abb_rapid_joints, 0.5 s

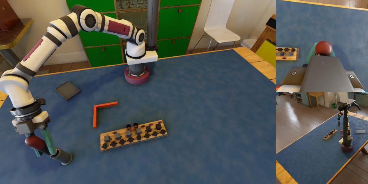R joints 49 52 61 16 57 -82, 470 -397 158, 52 0 -85, 0 -100 0, 30. Camera 654 -95 614, -63 9 -77, 18 98 -3
MoveAbsJ [49.1,52.4,61.1,16.2,57.4,-81.8], vmax, fine, tool0;
g_MoveTo 30.4;

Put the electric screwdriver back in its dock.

MoveAbsJ [49.0,53.1,61.6,17.1,56.1,-82.0], vmax, fine, tool0;
g_MoveTo 0.7;
